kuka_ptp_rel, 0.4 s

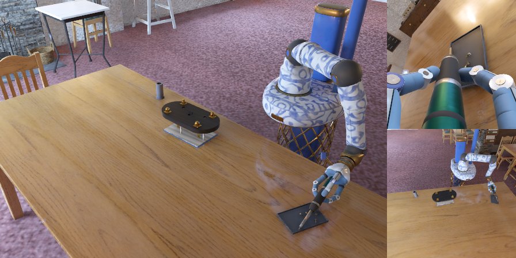R joints -55 76 19 105 -120 87 -25, 410 369 56, 95 3 -31, -29 -28 -91, 22, tips 0 -25 145, 16 8 145, -12 6 146. Torso joints 596. Base. Camera 1382 713 933, -59 -60 -54, -72 70 0

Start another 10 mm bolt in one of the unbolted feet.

PTP_REL {A1 0.26, A2 -0.31, A3 0.20, A4 0.13, A5 0.18, A6 0.02, A7 0.52}
GRIP(6.4)
